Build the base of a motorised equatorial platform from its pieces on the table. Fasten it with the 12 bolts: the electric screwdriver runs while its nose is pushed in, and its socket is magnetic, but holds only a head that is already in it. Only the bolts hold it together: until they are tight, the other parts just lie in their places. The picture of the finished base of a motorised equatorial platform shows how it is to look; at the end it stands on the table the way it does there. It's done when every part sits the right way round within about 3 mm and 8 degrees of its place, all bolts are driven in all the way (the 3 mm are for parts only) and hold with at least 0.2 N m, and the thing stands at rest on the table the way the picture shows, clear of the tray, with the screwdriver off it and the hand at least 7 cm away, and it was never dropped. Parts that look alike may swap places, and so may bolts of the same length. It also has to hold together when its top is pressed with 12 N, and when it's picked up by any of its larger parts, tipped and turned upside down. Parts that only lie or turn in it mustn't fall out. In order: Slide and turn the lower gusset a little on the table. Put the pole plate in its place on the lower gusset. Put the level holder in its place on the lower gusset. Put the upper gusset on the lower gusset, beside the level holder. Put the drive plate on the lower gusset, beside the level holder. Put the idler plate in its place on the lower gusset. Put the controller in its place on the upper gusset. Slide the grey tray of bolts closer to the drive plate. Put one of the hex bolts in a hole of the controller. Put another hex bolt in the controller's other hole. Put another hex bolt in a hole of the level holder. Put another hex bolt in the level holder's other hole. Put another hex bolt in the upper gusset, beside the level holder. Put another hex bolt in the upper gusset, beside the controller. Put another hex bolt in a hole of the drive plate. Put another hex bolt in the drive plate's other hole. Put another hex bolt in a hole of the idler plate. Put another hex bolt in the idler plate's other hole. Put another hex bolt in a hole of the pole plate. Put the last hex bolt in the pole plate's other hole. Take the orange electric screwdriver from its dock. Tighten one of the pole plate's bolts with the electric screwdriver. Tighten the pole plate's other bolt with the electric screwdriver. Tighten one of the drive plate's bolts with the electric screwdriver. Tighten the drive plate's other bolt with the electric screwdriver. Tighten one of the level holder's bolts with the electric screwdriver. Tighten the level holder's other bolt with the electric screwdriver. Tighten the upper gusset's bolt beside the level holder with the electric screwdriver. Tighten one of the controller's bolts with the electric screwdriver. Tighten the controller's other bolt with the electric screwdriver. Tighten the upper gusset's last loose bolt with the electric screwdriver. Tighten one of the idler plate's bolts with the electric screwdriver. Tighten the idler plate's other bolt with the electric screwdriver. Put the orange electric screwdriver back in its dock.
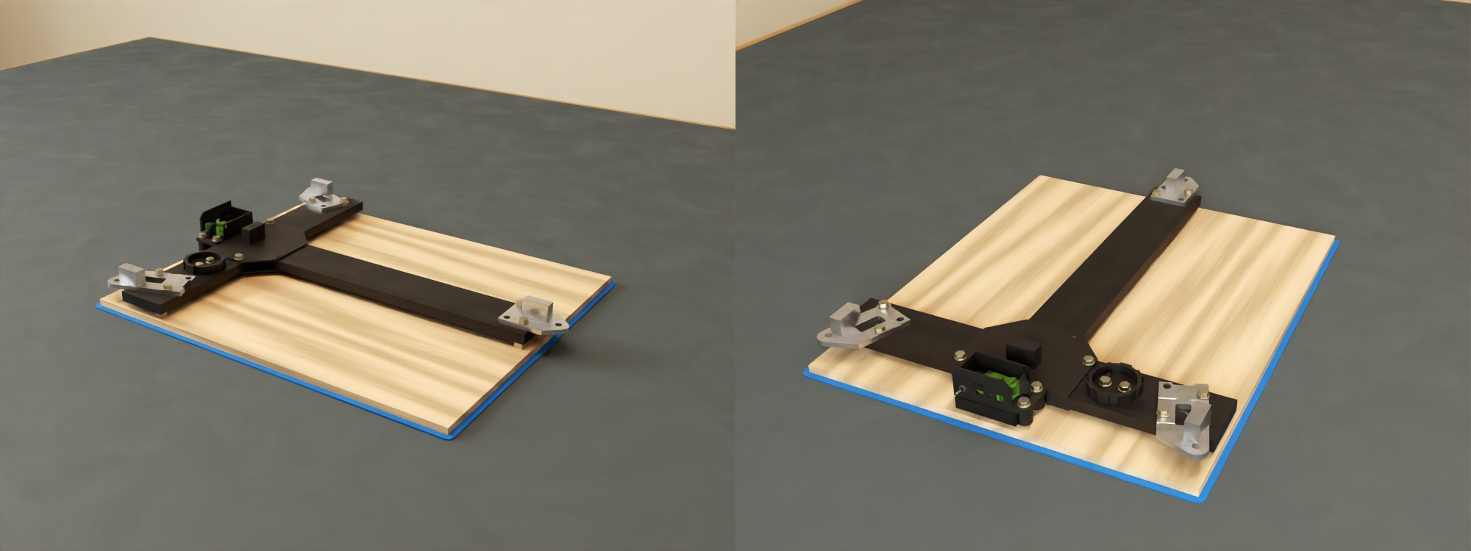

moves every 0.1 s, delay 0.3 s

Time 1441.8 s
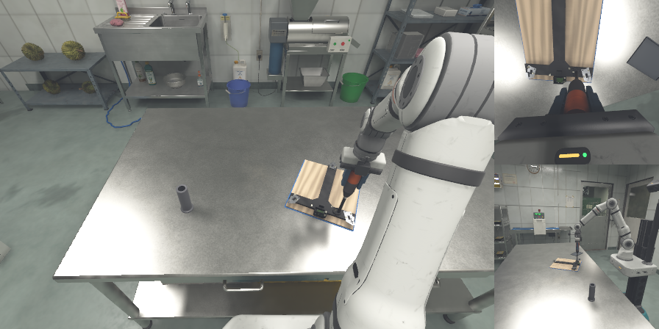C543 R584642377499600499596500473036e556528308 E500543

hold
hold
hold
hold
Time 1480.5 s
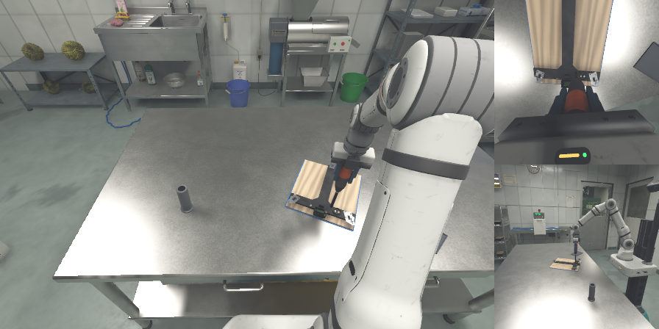C543 R579643383499600499596500473036e555529312 E500543

hold
hold
hold
hold
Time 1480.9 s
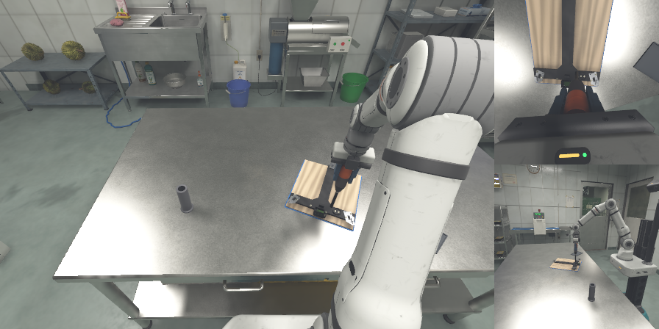C543 R579643383499600499596500473036e555529312 E500543

hold
hold
hold
hold
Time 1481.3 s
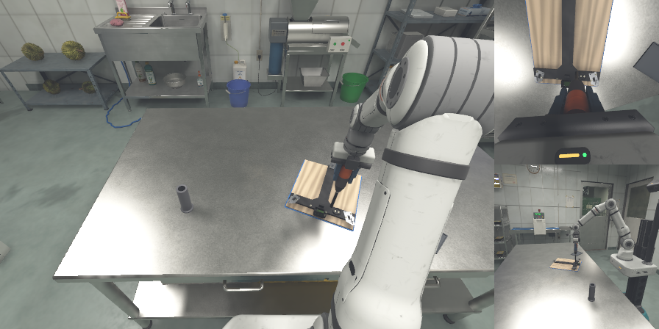C543 R579643383499600499596500473036e555529312 E500543

hold
hold
hold
hold
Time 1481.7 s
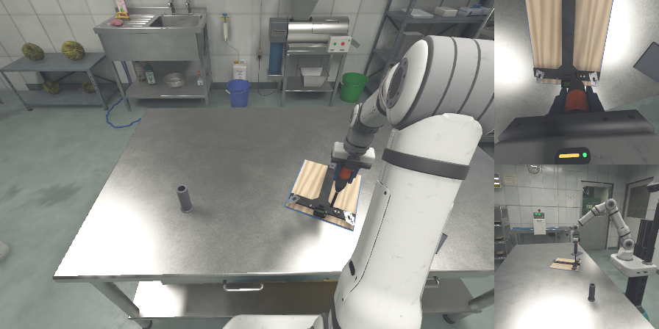C543 R579643383499600499596500473036e555529312 E500543

hold
hold
hold
hold
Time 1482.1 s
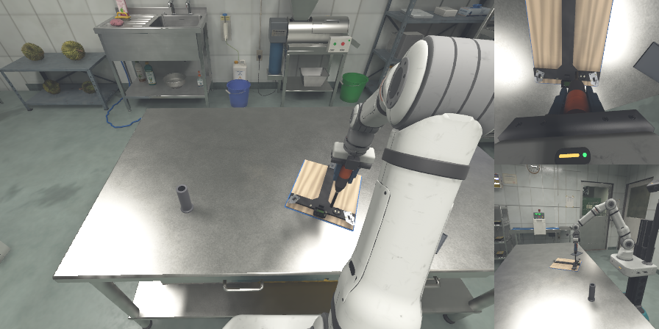C543 R579643383499600499596500473036e555529312 E500543

hold
hold
hold
hold
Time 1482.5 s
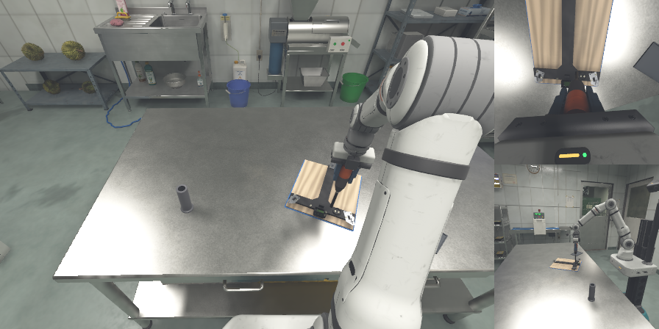C543 R579643383499600499596500473036e555529312 E500543

hold
hold
hold
hold
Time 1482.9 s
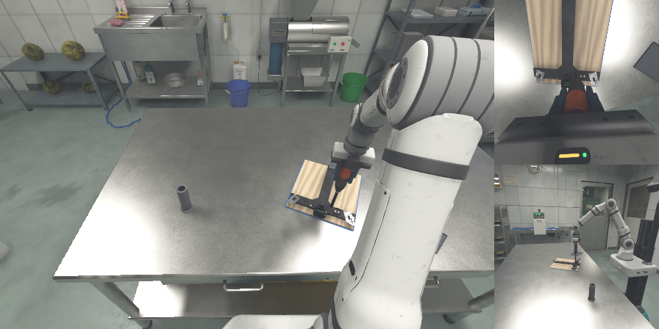C543 R579643383499600499596500473036e555529312 E500543

hold
hold
hold
hold
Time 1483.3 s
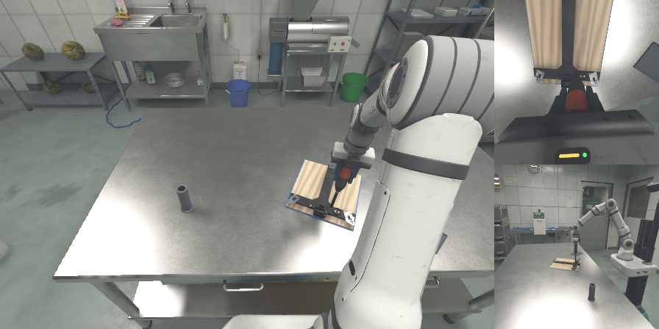C543 R579643383499600499596500473036e555529312 E500543

hold
hold
hold
hold
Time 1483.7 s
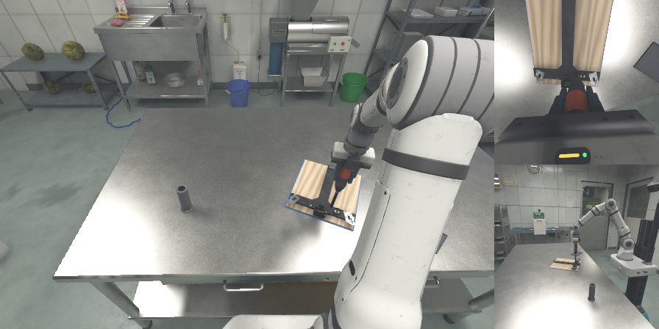C543 R579643383499600499596500473036e555529312 E500543

hold
hold
hold
hold
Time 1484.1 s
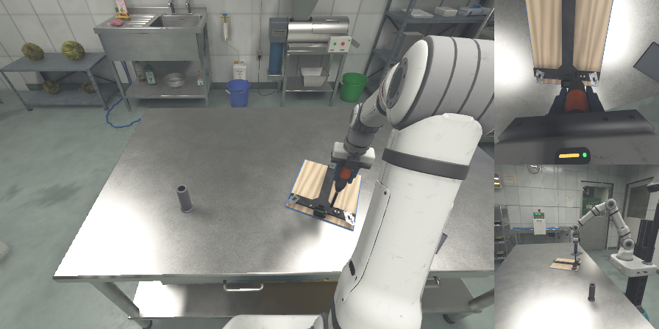C543 R579643383499600499596500473036e555529312 E500543

hold
hold
hold
hold
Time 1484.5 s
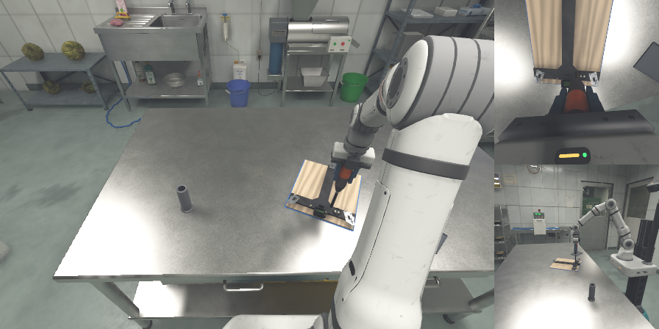C543 R579643383499600499596500473036e555529312 E500543

hold
hold
hold
hold
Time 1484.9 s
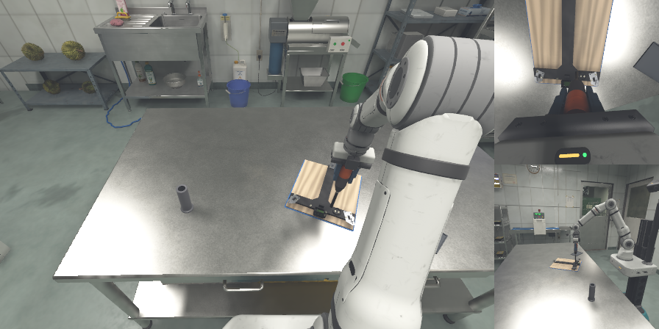C543 R579643383499600499596500473036e555529312 E500543

hold
hold
hold
hold
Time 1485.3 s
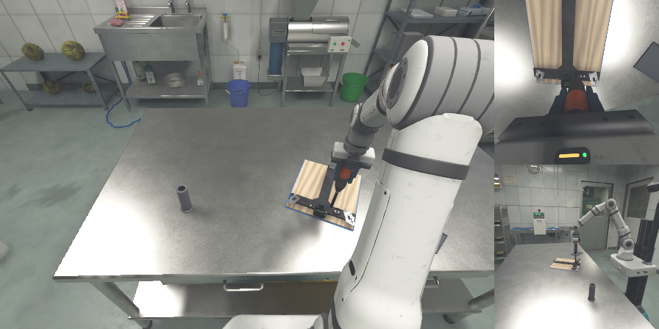C543 R579643383499600499596500473036e555529312 E500543

hold
hold
hold
hold
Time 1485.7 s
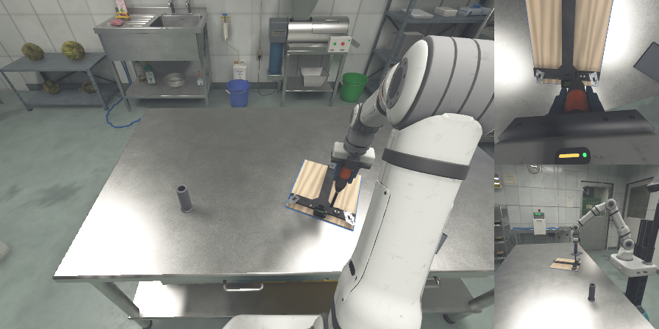C543 R579643383499600499596500473036e555529312 E500543

hold
hold
hold
hold
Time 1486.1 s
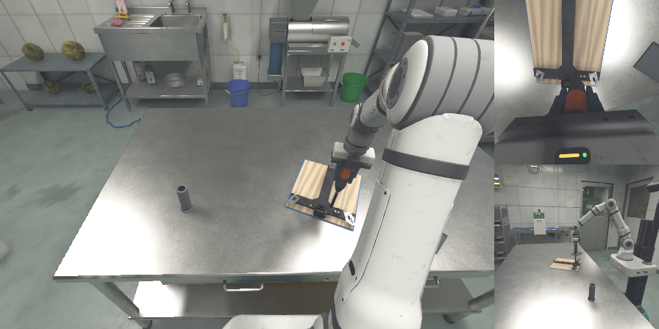C543 R579643383499600499596500473036e555529312 E500543

hold
hold
hold
hold
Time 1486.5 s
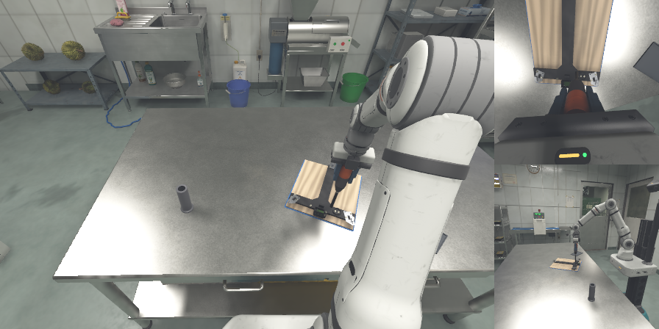C543 R579643383499600499596500473036e555529312 E500543

hold
hold
hold
hold
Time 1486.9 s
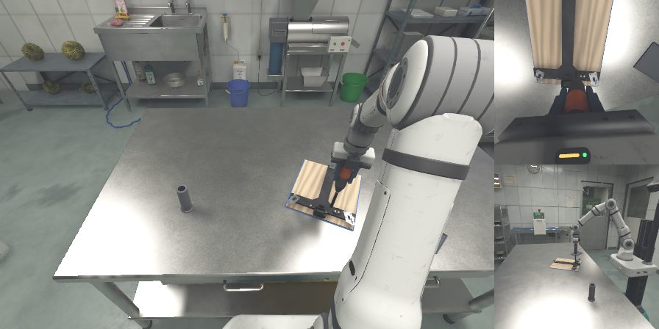C543 R579643383499600499596500473036e555529312 E500543

hold
hold
R500502500
R500500500
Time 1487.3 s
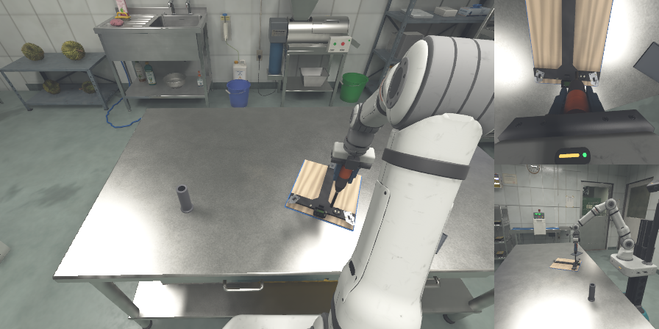C543 R579643383499600499596500473036e555529312 E500543

R500497500
R500492500
R499487500
R498482498
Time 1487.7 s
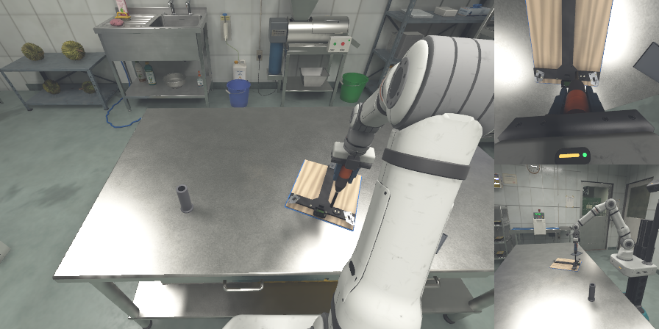C543 R579642383499600499596500473036e554529311 E500543

R495484495
R489487492
R485491489
R487494489
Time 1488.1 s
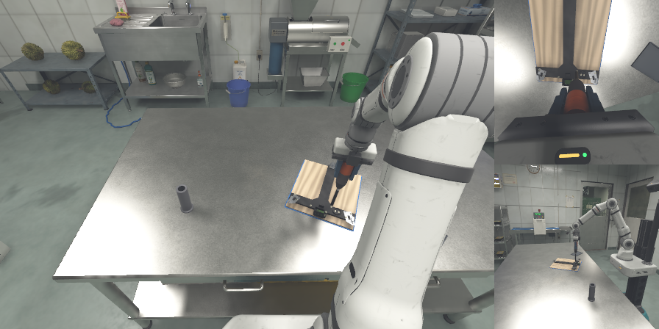C543 R578637382499600499596500473036e553527308 E500543

R491498492
R495499497
hold
hold
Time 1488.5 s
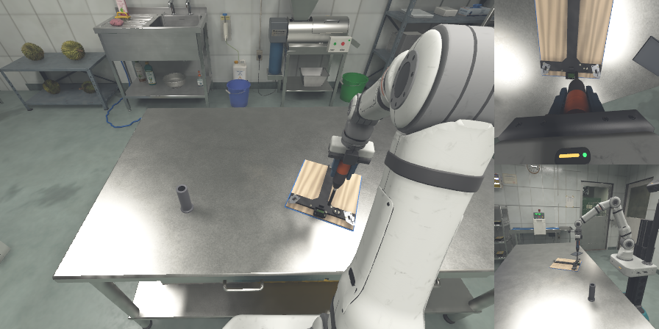C543 R573634379500600499596500473036e550525304 E500543

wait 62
R500500499
R500502498
R500505498
R501508497
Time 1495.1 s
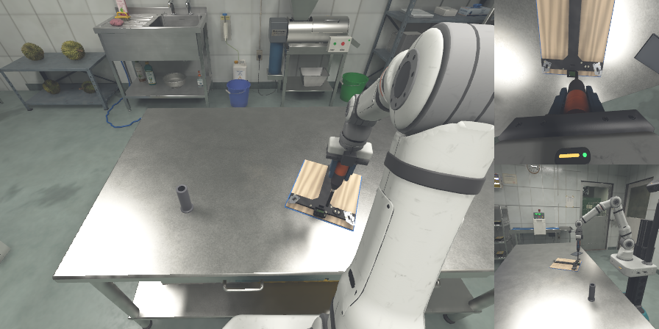C543 R572634378499600499596500473036e550525303 E500543

R501509497
R500508498
R499506499
R499504499
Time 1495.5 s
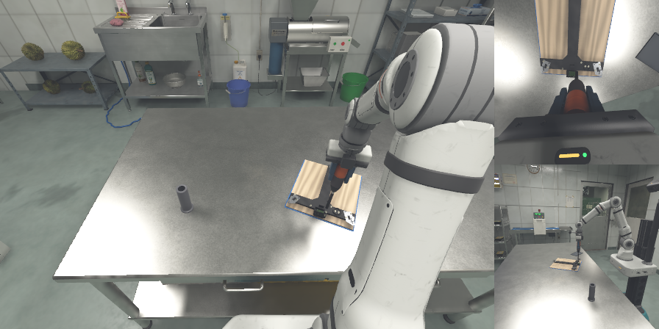C543 R572637377499600499596500473036e550525304 E500543

R500502500
R500502500
R500502500
R500503500
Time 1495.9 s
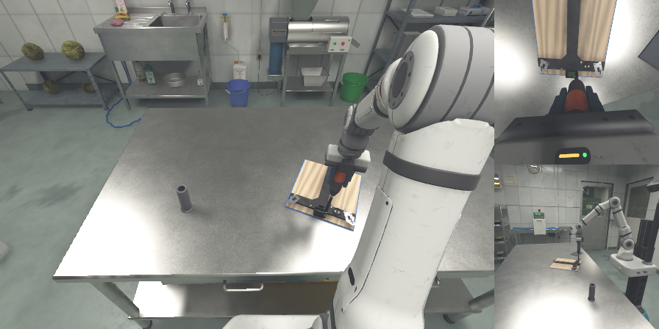C543 R572640376499600499596500473036e551526305 E500543

hold
R500501500
hold
R500502500
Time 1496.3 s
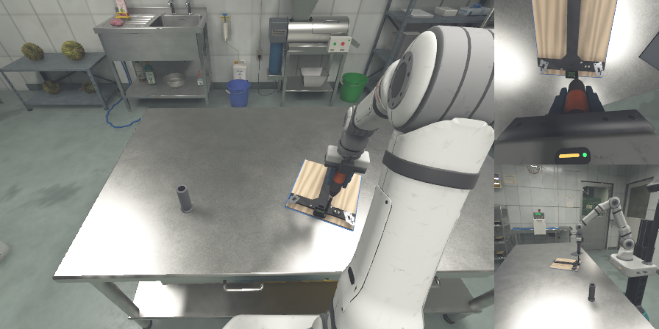C543 R572641377499600499596500473036e551526306 E500543

hold
R500502500
hold
hold
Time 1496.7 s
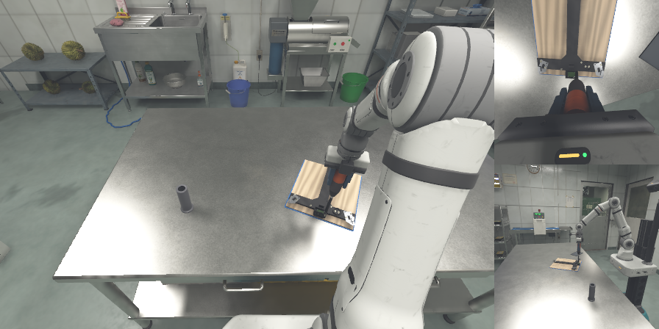C543 R572641377499600499596500473036e551526306 E500543

R500502500
hold
hold
hold
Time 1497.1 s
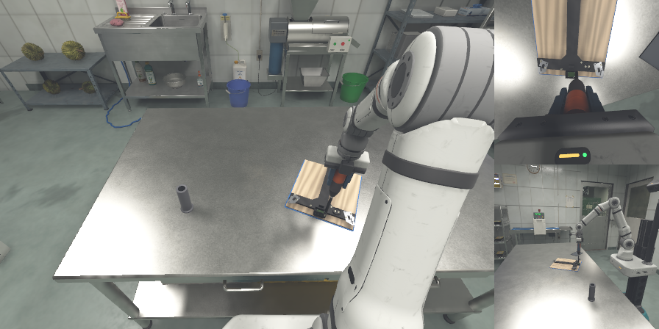C543 R572641377499600499596500473036e551526306 E500543

hold
hold
hold
hold
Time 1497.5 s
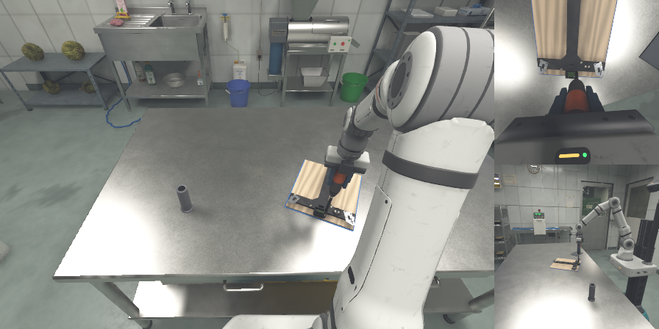C543 R572641377499600499596500473036e551526306 E500543

hold
hold
hold
R500503500
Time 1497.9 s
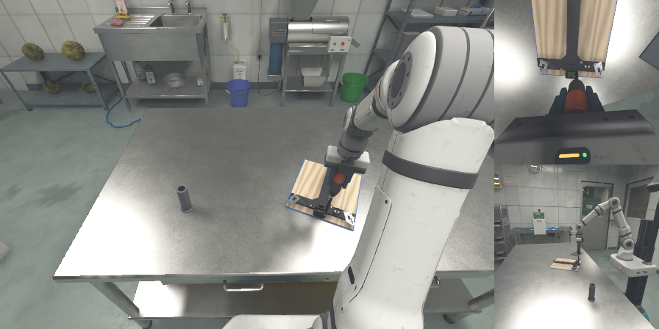C543 R572641377499600499596500473036e551526306 E500543

hold
R500503500
R500503500
hold
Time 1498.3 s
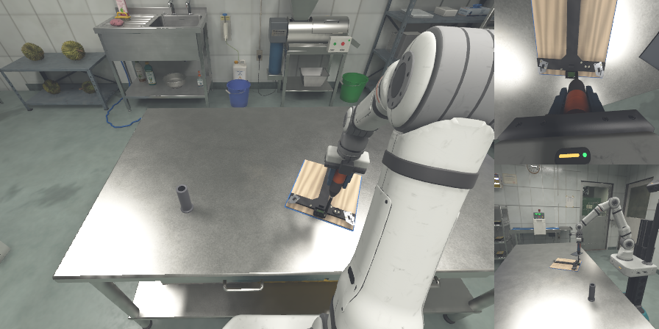C543 R572641377499600499596500473036e551526306 E500543

R500503500
hold
R500503500
hold
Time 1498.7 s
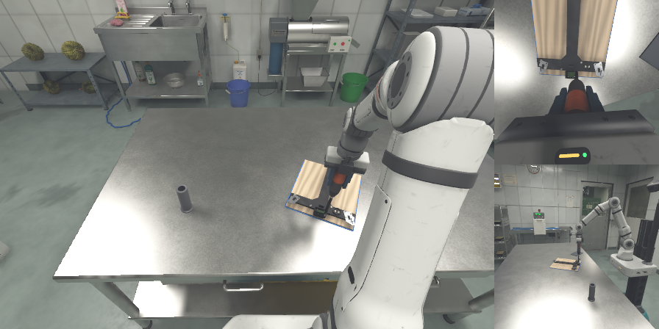C543 R572641377499600499596500473036e551526306 E500543

R500503500
hold
hold
hold
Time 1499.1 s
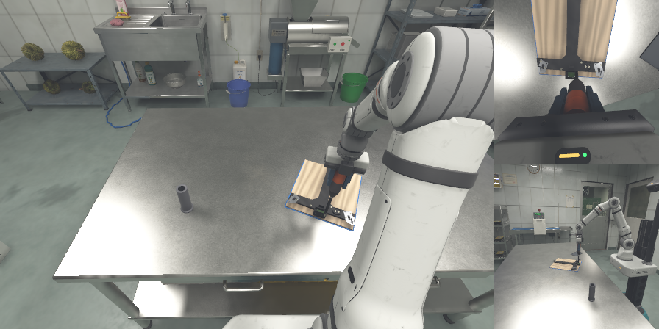C543 R572641377499600499596500473036e551526306 E500543

hold
R500503500
hold
hold
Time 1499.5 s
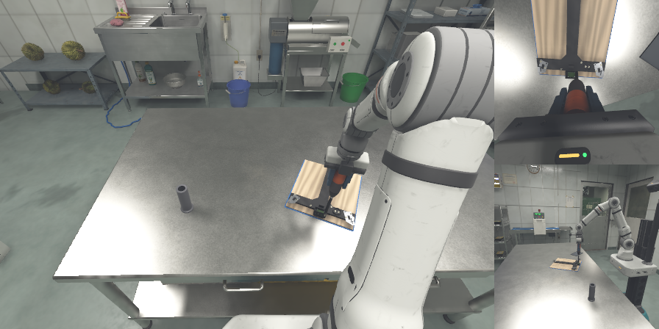C543 R572642377499600499596500473036e551526306 E500543

hold
hold
hold
hold
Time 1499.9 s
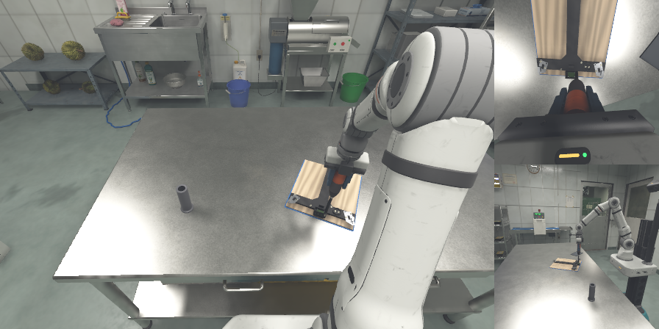C543 R572642377499600499596500473036e551526306 E500543

R500503500
hold
hold
hold
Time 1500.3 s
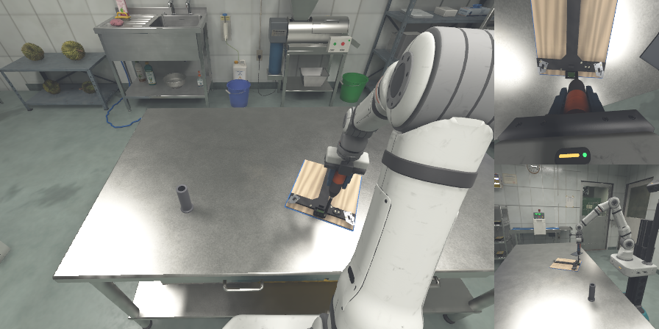C543 R572642377499600499596500473036e551526306 E500543

hold
hold
R500503500
hold
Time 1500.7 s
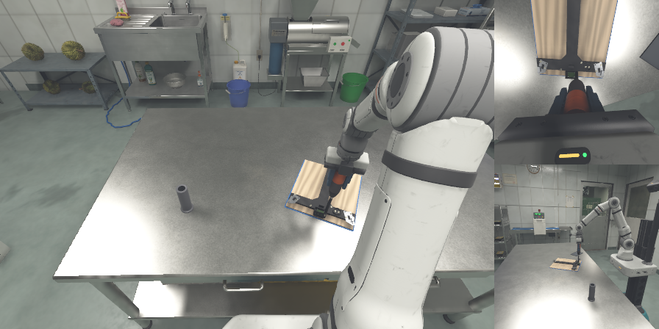C543 R572642377499600499596500473036e551526306 E500543

hold
hold
hold
R500503500
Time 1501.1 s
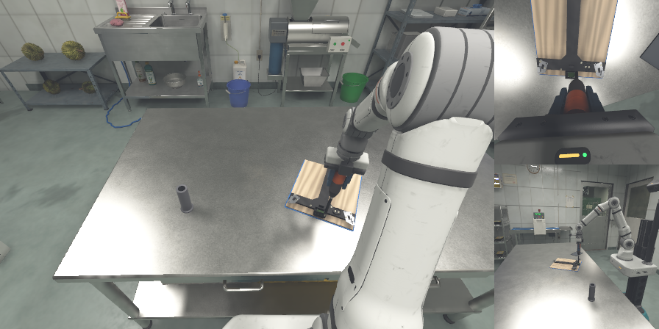C543 R572642377499600499596500473036e551526306 E500543

hold
hold
hold
hold
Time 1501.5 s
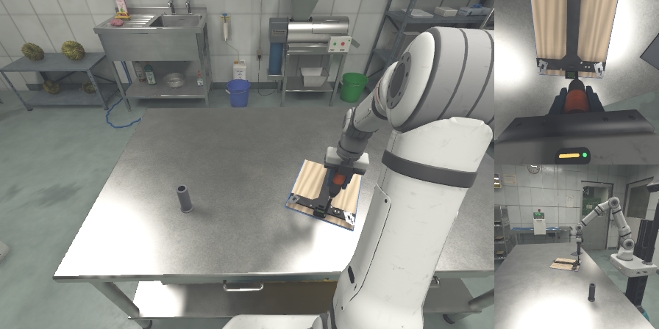C543 R572642377499600499596500474036e551526306 E500543

hold
hold
R500503500
hold
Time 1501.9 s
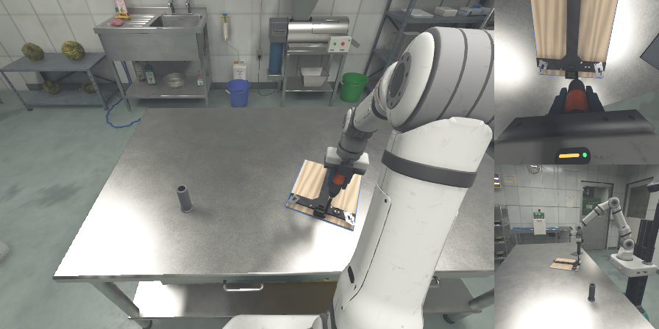C543 R572642377499600499596500473036e551526306 E500543

hold
hold
hold
hold
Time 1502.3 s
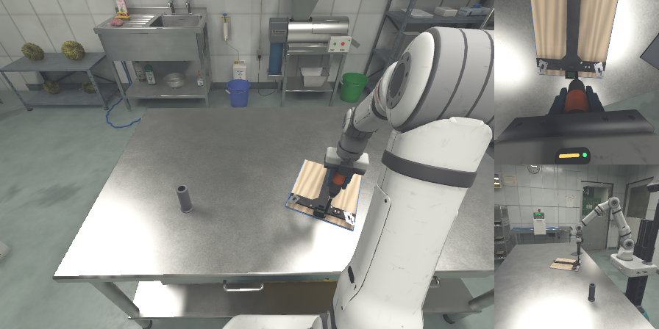C543 R572642377499600499596500473036e551526306 E500543

hold
hold
hold
hold
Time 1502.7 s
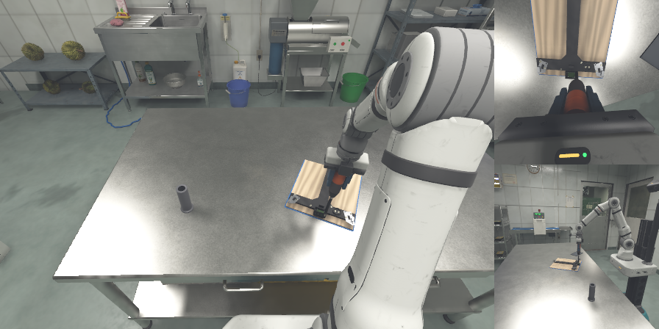C543 R572642377499600499596500473036e551526306 E500543

hold
hold
hold
hold
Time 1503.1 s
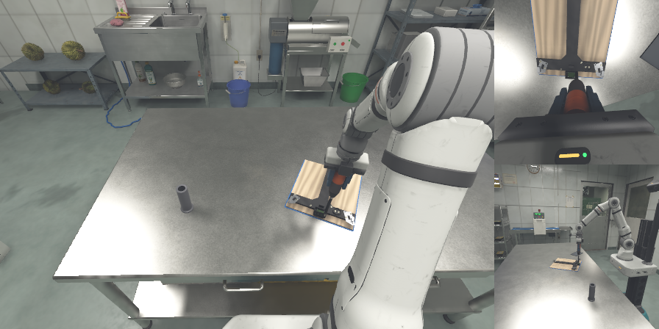C543 R572642377499600499596500473036e551526306 E500543

R500500500
R500497500
R500493500
R500487499
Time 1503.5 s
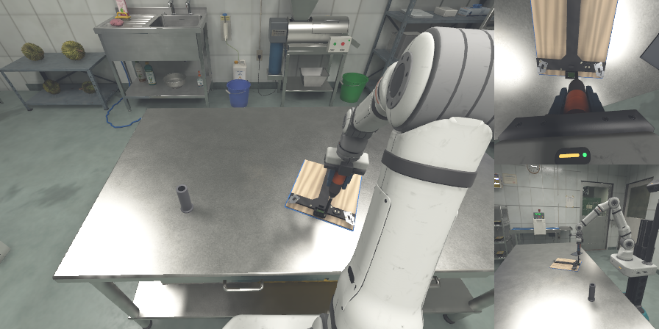C543 R572642377499600499596500473036e551526306 E500543

R499482498
R498484496
R497489496
R497492496
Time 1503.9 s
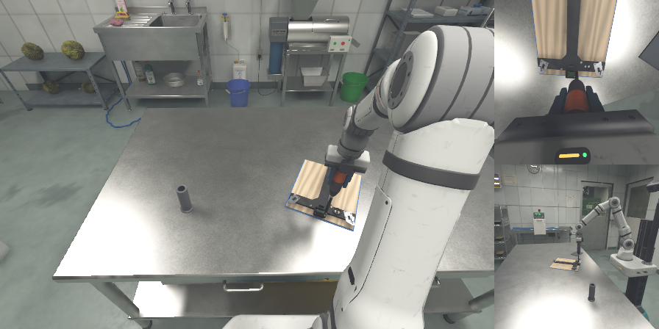C543 R572638376499600499596500473036e550525303 E500543

hold
R500498499
hold
hold
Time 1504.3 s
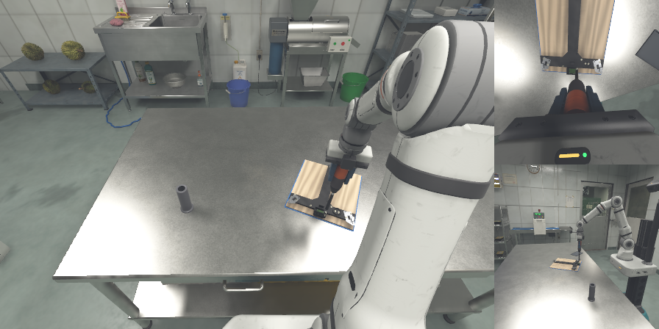C543 R571634375499600499596500473036e549524301 E500543

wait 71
R500500499
R500502498
R499505497
R499509496
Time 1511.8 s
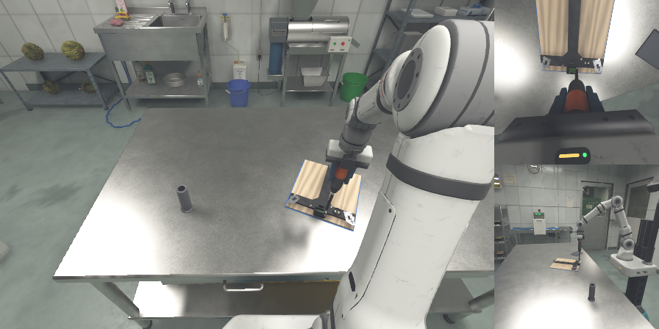C543 R571634375499600499596500473036e549524300 E500543

R499509496
R500507498
R500505500
R499503500
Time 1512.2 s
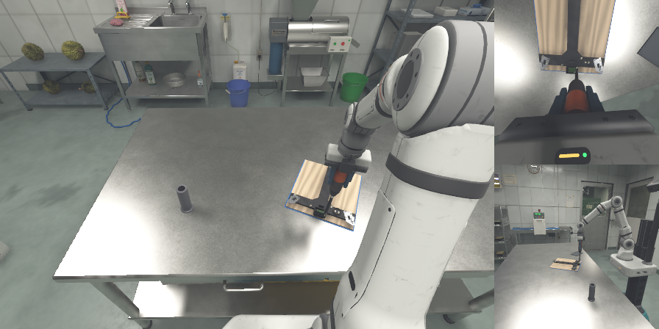C543 R570638373499600499596500473036e549524301 E500543

R499502500
hold
R500501499
R501501499
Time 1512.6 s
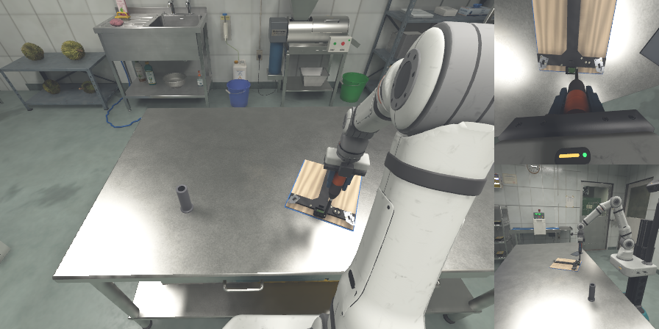C543 R570640373500600499596500473036e550524302 E500543

hold
R501501499
R501501499
hold
